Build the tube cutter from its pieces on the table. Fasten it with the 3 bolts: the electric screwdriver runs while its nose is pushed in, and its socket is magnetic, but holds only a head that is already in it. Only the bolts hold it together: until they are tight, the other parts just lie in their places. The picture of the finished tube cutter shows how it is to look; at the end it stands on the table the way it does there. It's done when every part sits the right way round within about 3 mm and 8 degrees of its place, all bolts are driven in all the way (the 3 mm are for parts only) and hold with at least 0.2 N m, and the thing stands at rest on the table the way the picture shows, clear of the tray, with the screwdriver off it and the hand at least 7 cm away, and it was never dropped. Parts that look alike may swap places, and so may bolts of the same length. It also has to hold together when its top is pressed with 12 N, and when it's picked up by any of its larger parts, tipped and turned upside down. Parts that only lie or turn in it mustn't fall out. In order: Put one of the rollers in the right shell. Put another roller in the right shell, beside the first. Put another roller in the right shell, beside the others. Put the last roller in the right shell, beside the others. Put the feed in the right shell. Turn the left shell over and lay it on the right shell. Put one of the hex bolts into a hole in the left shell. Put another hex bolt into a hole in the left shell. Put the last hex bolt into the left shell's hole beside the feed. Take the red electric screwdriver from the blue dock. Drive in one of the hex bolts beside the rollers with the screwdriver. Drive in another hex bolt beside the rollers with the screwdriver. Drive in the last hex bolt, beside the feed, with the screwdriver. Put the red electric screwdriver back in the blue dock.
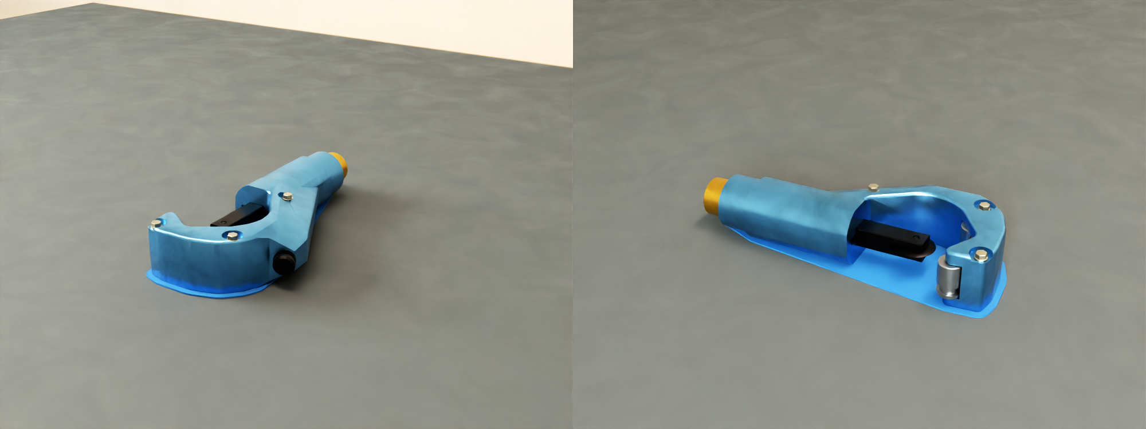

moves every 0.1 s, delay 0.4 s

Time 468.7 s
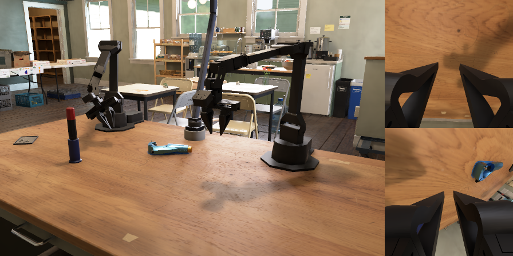C515 R415592585547577457584446497014 L522574499505600496583494445034

R474498505505517492500
R479500504504514493500
R483502504504512494500
R482504505505514493500
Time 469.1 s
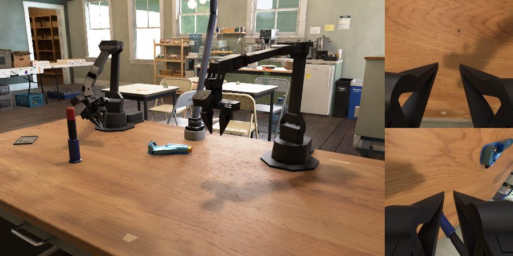C515 R406593587544577453576441474014 L522574499505600496583494445034

R478505506506517491500
R472503506507519490500
R468501504506521489500
R466499503506522489500
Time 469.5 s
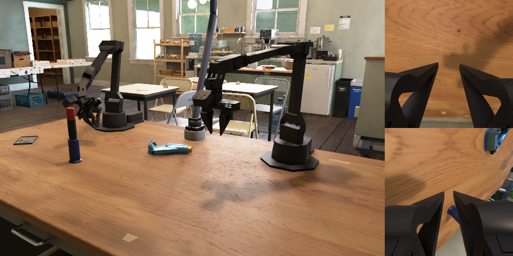C515 R398594588542576450566437459014 L522574499505600496583494445034

R465498502505522489500
R465497502505522489500
R464497502505522490500
R463498502505522489500
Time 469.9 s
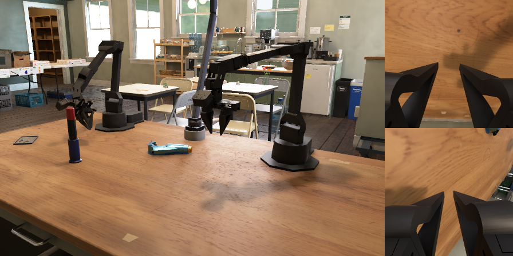C515 R390595590539576448548435441014 L522574499505600496583494445034

R463499502505522489500
R464499502504522489500
R464499502504522489500
R464498503504522489500
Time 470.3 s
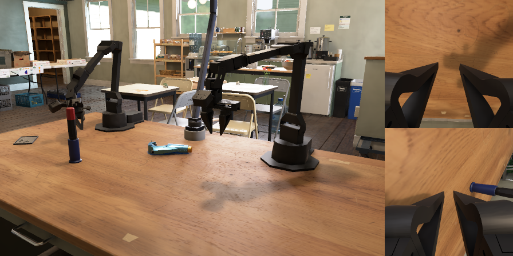C515 R380595591535575444524435428014 L522574499505600496583494445034

R463498503503522489500
R462498503503522489500
R462498502503522489500
R463498502503522489500
